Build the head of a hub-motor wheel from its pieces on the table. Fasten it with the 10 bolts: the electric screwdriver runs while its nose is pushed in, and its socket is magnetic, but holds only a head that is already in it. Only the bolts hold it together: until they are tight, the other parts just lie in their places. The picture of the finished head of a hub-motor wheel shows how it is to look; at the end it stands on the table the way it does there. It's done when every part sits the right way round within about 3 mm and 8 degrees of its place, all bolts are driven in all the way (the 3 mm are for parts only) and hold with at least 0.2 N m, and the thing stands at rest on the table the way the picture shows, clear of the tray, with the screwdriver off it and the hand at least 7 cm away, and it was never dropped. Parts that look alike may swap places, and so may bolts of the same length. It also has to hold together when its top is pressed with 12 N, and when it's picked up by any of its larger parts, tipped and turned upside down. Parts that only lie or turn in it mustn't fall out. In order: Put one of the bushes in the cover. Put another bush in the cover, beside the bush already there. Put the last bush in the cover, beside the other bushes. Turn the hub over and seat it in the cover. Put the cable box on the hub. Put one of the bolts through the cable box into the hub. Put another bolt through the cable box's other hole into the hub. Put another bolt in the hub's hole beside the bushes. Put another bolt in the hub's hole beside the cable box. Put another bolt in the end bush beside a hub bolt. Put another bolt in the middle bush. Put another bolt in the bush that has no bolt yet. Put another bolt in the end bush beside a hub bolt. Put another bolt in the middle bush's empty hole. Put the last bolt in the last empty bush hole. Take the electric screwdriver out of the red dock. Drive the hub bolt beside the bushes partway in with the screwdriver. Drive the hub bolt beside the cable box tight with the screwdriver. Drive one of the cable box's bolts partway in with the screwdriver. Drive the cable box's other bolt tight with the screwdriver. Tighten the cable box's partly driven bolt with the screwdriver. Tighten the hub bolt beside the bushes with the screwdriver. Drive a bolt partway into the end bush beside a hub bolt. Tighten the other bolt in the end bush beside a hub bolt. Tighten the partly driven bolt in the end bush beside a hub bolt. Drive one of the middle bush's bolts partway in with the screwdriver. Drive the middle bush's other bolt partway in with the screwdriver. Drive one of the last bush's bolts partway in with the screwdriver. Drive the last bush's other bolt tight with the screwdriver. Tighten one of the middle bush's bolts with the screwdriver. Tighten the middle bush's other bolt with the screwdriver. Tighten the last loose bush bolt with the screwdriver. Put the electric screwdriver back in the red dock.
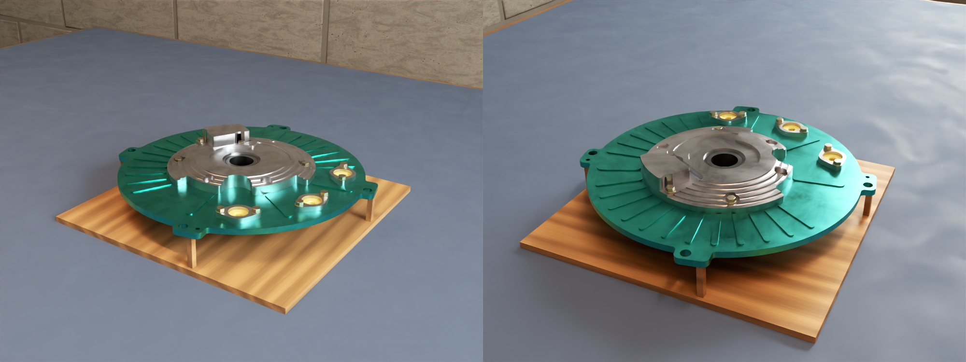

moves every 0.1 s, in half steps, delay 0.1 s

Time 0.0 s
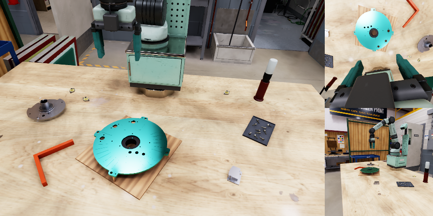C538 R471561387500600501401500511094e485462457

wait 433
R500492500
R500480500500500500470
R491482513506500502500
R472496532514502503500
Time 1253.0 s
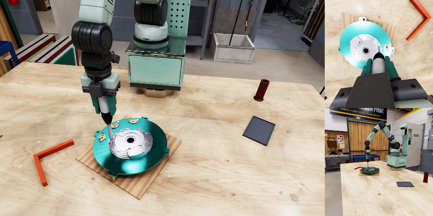C538 R459601374500600501401500513035e474480424

hold
hold
hold
hold
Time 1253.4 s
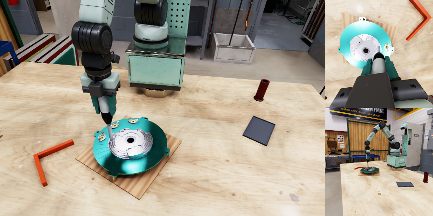C538 R459601374500600501401500513035e474480424

hold
hold
hold
hold
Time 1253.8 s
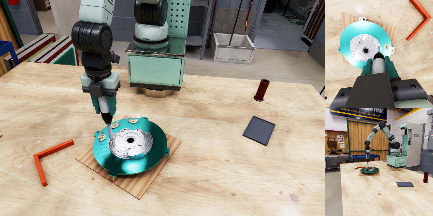C538 R459601374500600501401500513035e474480424

hold
hold
hold
hold
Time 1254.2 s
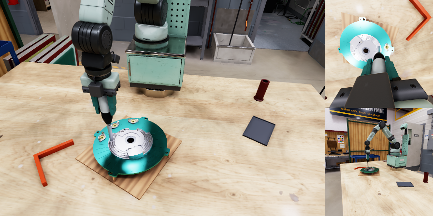C538 R459601374500600501401500513035e474480424

hold
hold
hold
hold
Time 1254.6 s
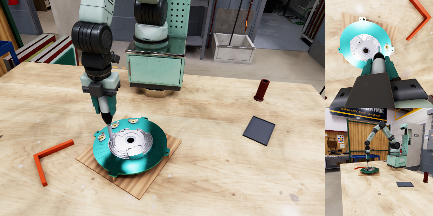C538 R459601374500600501401500513035e474480424

hold
hold
hold
hold
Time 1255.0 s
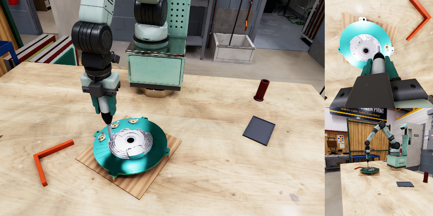C538 R459601374500600501401500513035e474480424

hold
hold
hold
hold
hold
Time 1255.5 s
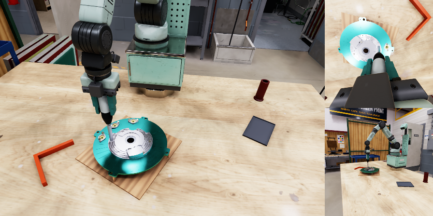C538 R459601374500600501401500513035e474480424

hold
hold
hold
hold
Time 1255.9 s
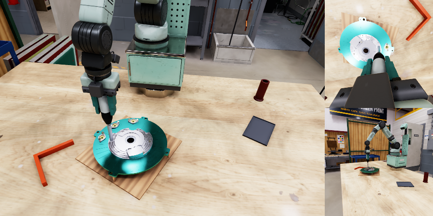C538 R459601374500600501401500513035e474480424

hold
hold
hold
hold
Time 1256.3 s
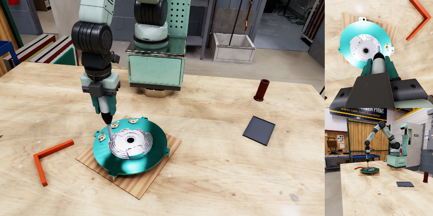C538 R459601374500600501401500513035e474480424

hold
hold
hold
hold
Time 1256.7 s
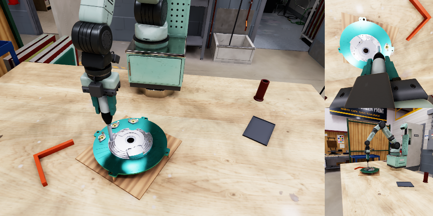C538 R459601374500600501401500513035e474480424

hold
hold
hold
hold
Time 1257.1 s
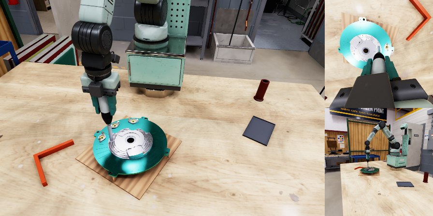C538 R459601374500600501401500513035e474480424

hold
hold
hold
hold
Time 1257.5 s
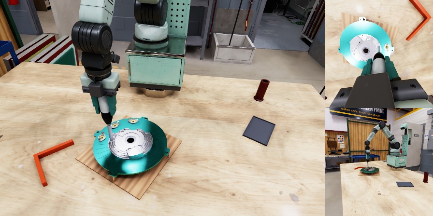C538 R459601374500600501401500513035e474480424

hold
hold
hold
hold
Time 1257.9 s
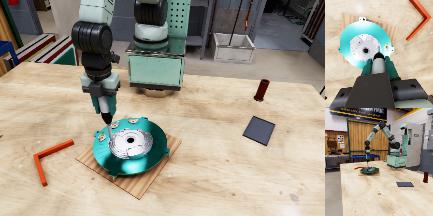C538 R459601374500600501401500513035e474480424

hold
hold
hold
hold
